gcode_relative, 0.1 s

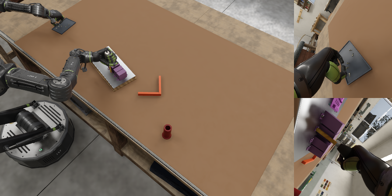R 510 -506 908, 15 -98 -10, 98 16 -9, 0, tips 36 65 102, 20 36 70, 5 35 70, -9 31 66, -22 30 63. L 588 160 780, 3 21 -98, -100 -5 -4, 1, tips 18 -35 106, 19 -59 108, 6 -44 74, -10 -40 66, -22 -39 59. Base. Camera -36 -1171 1863, 42 35 -84, 64 -77 0

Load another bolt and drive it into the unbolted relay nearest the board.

T1 G91 G1 X0.2 Y-0.1 Z-0.7
T2 G91 G1 X0.0 Y0.0 Z0.0 A0.0 B0.0 C0.0 S0.3
